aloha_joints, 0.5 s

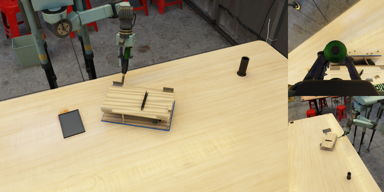R joints -109 87 68 121 76 95 19, 534 273 865, 24 -15 -96, 54 84 0, 30. Torso joints 561. Base. Camera 1669 -11 1713, -69 23 -68, 34 94 -3
[-1.900, 1.513, 1.191, 2.110, 1.326, 1.656, 0.328, 0.25, 0.561, 0.000, 0.000, 0.000]

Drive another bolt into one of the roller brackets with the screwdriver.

[-1.851, 1.603, 1.175, 2.120, 1.321, 1.710, 0.300, 0.01, 0.561, 0.000, 0.000, 0.000]
